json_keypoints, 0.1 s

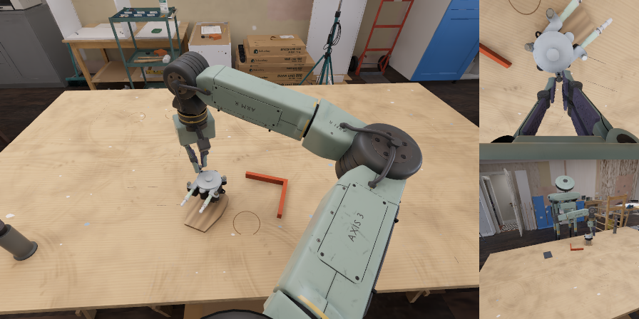R 696 86 123, 7 3 -100, -36 93 0, 11. Base. Camera 239 -3 557, 73 -3 -68, -4 -100 0
{"arm": {"points": [687.8, 82.5, 242.5, 701.9, 71.9, 122.8, 691.0, 100.6, 122.9]}, "base": [0.0, 0.0, 0.000]}

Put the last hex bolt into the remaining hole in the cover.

{"arm": {"points": [686.8, 82.6, 239.5, 699.0, 76.0, 119.9, 691.9, 94.7, 119.8]}}
